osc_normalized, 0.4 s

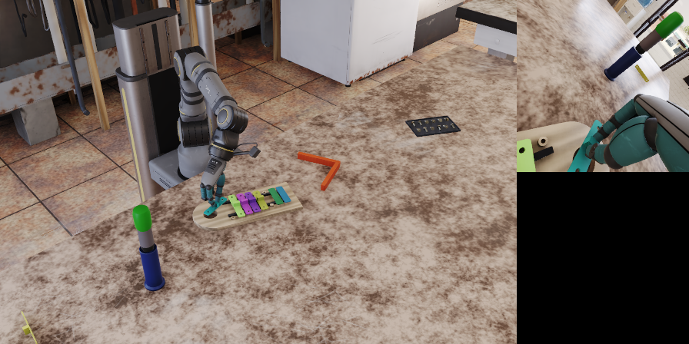R 448 -209 63, 0 0 -100, 21 -98 0, 0, tips 12 30 105, 13 47 106, 6 37 57. Base. Camera 1413 -851 967, -63 52 -58, 65 76 -3

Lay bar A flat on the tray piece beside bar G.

[0.077, 0.253, 0.008, -0.003, -0.001, 0.438, 1.00, 0.000, 0.000, 0.000, 0.000, 0.000, 0.000, 0.000, 0.000, 0.000, 0.000, 0.000, 0.000]
